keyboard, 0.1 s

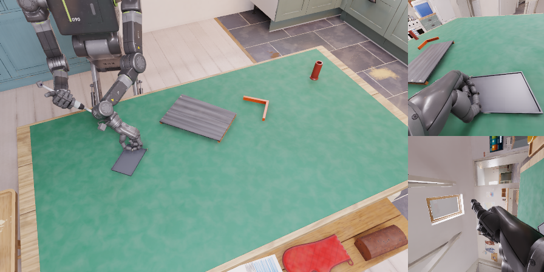R -539 786 911, 67 -74 -8, -7 5 -100, 0, tips 65 95 80, 22 40 71, 5 38 71, -11 35 68, -28 43 72. L -314 1069 816, 2 94 -34, -100 0 -4, 0, tips 18 -38 104, 19 -56 106, 7 -44 72, -10 -41 64, -21 -39 57. Base. Camera 1826, 0 76 65, 100 -1 0

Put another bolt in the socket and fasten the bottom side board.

L> thumb 0 -1 0 middle 0 0 -2 ring 0 0 -2 little 1 -1 -1
